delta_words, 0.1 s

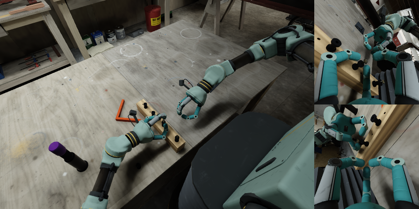R 75 569 384, -67 53 -53, 42 85 32, 12, tips 0 -14 132, 12 7 133, -12 7 133. L 6 561 359, 76 16 63, 23 -97 -2, 31, tips 0 24 132, 21 -12 132, -20 -12 132. Base. Camera 661, -4 78 62, 100 5 0

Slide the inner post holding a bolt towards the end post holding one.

R right 0 tipaway 0t500500500i500500500m500500500 L left 1 up 1 tipnear 2 tipleft 2t500500500i500500500m500500500 B500500500
